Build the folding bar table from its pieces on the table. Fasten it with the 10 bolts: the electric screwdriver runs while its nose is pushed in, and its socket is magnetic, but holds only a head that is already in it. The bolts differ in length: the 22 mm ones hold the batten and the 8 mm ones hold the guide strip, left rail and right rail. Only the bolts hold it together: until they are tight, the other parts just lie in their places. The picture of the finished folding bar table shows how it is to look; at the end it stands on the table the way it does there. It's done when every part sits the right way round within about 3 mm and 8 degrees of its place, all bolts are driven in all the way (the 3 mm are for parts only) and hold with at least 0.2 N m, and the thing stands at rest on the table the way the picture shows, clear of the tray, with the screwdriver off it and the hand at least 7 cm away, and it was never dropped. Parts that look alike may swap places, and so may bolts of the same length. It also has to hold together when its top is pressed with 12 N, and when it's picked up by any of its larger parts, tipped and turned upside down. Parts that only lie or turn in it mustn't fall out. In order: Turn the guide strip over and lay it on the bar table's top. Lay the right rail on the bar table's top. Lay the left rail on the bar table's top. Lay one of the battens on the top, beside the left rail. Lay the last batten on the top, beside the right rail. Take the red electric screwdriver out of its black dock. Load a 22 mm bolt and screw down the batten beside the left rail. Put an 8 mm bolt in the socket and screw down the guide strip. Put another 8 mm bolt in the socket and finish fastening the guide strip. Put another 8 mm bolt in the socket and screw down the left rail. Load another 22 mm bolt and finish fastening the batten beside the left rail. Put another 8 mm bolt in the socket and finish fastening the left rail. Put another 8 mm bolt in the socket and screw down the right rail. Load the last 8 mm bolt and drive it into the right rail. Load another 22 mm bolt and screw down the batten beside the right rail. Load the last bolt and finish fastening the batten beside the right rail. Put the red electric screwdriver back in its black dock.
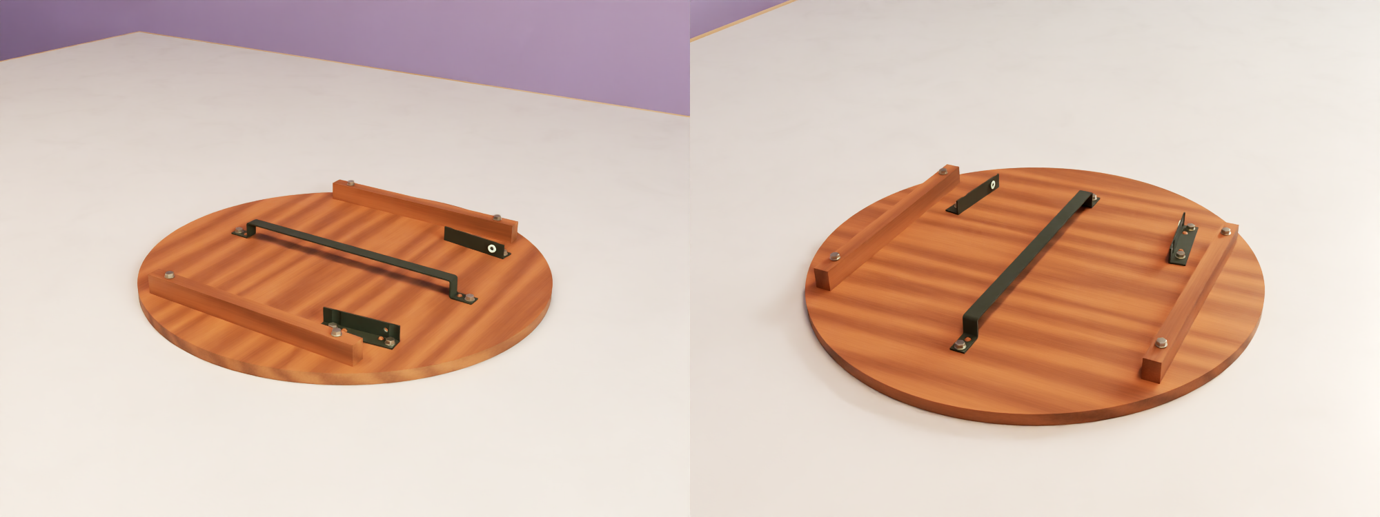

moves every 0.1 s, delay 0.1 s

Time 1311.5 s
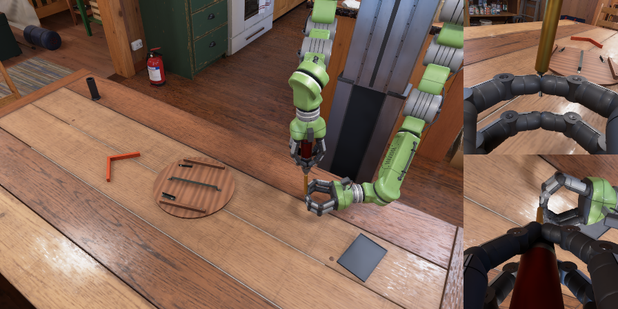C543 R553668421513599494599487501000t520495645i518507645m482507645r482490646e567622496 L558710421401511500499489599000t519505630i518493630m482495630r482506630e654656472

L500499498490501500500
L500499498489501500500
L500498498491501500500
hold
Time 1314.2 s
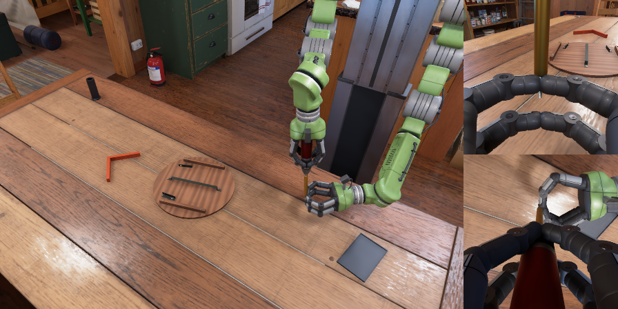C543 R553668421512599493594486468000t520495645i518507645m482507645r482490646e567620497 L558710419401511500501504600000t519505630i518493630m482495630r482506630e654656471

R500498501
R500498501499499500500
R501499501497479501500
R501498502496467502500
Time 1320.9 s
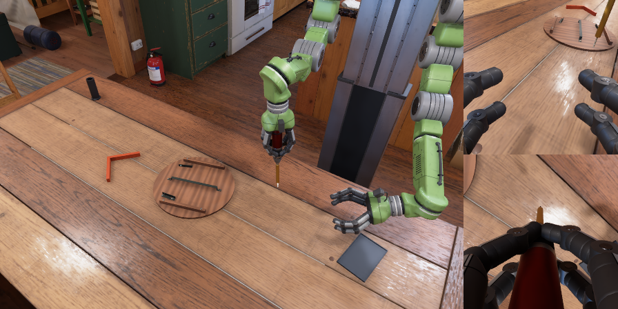C543 R530675442508600496598492516000t520495645i518507645m482507645r482490646e563630509 L584704401408536514510487599070t519543646i518457645m482457645r482543646e656650461

R464509535500493502500 L540476472507495479500
R465508535500493503500 L540477473507492478500
R465508535501493503500 L539477472506489478500
R465508535501493503500 L539478472506486477500
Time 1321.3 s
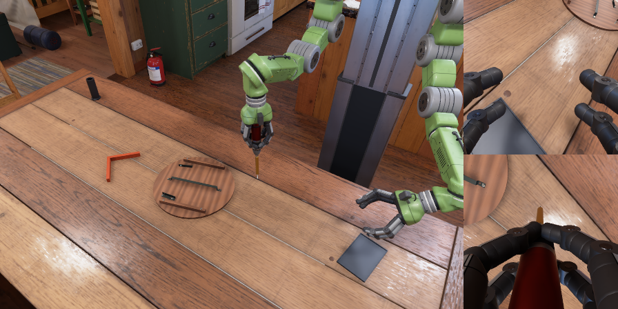C543 R515679456506600497597495526000t520495645i518507645m482507645r482490646e561634515 L601696389421560510494476597070t519543645i518457645m482457645r482543646e658643459

R465508535501493503500 L538478471505483477500
R465509534500493503500 L538478472504480477500
R466509534500494503500 L538478473503477477500
R467509534501494503500 L537479475502475478500
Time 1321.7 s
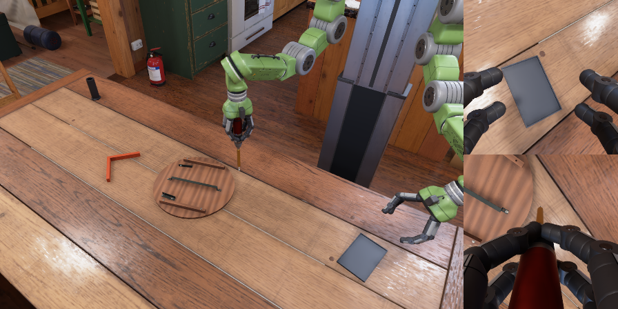C543 R500683469503600497594498535000t520495645i518507645m482507645r482490646e557638519 L617688377443582496460477589070t519543645i518457645m482457645r482543646e659636457

R471509530501494503500 L534480477500474480500
R475510525501495503500 L532482478499473481500
R483510518500496502500 L527484481499476484500
R489509512 L522487484499480488500
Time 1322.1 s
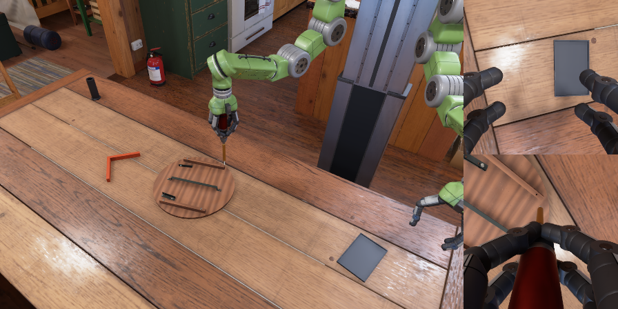C543 R490687479501600498591500541000t520495645i518507645m482507645r482490646e555640521 L629682369467593482430489571070t519543645i518457645m482457645r482543646e658633456

R494506506500499501500 L516491489499486491500
R498503502 L510495493499491494500
R501501500 L505497497
L502498500499498499500
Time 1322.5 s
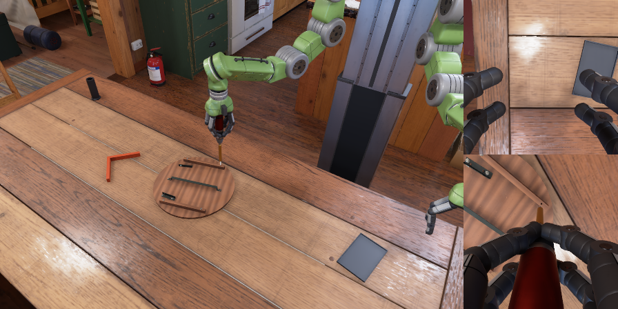C543 R488690481500600498590501543000t520495645i518507645m482507645r482490646e554642522 L635679364481595476418498557070t519543645i518457645m482457645r482543646e657631454

hold
hold
hold
hold
hold
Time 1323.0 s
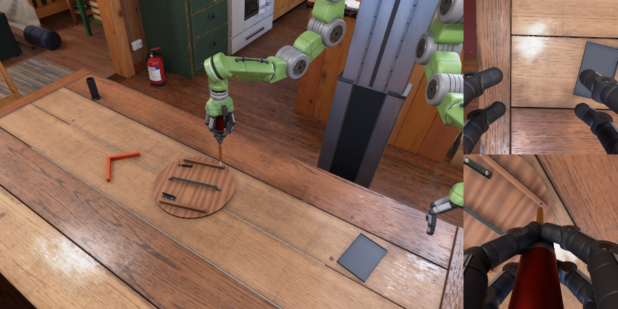C543 R488690481500600498590501543000t520495645i518507645m482507645r482490646e554642522 L635679364482595476417499556070t519543645i518457645m482457645r482543646e657631455

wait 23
R501498502
R501498503
R501500504
R500501504
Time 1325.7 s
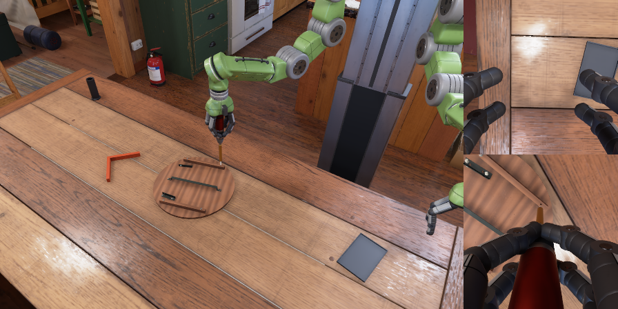C543 R488690482500600498590501543000t520495645i518507645m482507645r482490646e554642522 L635679364482595476417499556070t519543645i518457645m482457645r482543646e657631455

R500502503
R500501502
R501501501
hold
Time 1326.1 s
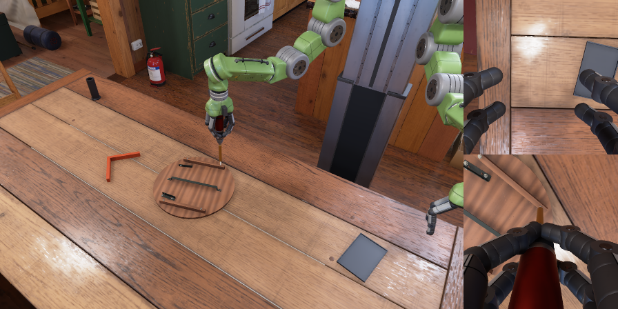C543 R488691482500600498590501543000t520495645i518507645m482507645r482490646e554643522 L635679364482595476417499556070t519543645i518457645m482457645r482543646e657631455

hold
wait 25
R501499501
R501501501
R501503501
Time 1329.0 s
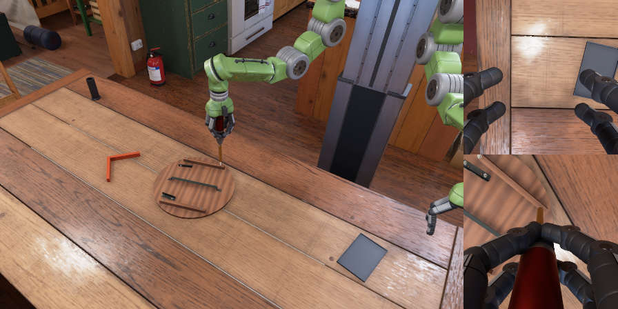C543 R488692482500600498590501543000t520495645i518507645m482507645r482490646e554643522 L635679364482595476417499556070t519543645i518457645m482457645r482543646e657631455

hold
hold
hold
R501499501
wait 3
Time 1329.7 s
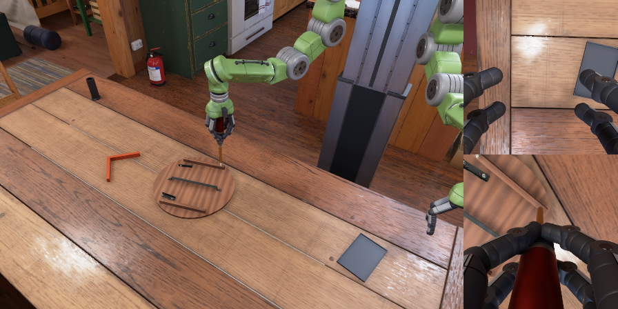C543 R488693482500600498590501543000t520495645i518507645m482507645r482490646e555644523 L635679364482595476417499556070t519543645i518457645m482457645r482543646e657631455

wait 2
R501499501
R501501501
R501503501
R500504501
R501503501
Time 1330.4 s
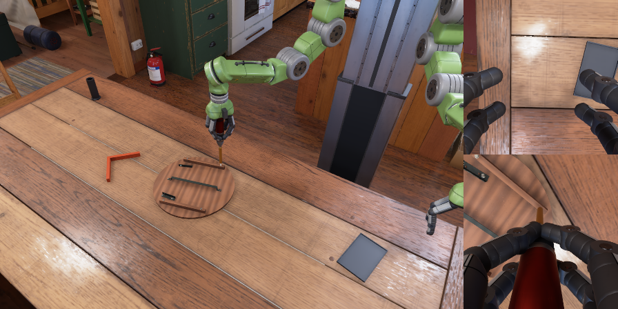C543 R488694482500600498590501543000t520495645i518507645m482507645r482490646e555644523 L635679364482595476417499556070t519543645i518457645m482457645r482543646e657631455

R501501501
hold
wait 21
R501500501
R501502501
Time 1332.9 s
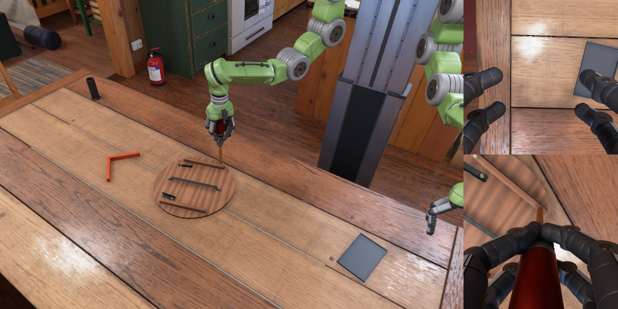C543 R488695483500600498590501543000t520495645i518507645m482507645r482490646e555644523 L635679364482595476417499556070t519543645i518457645m482457645r482543646e657631455

R501503501
R501502501
R501503501
R501504501
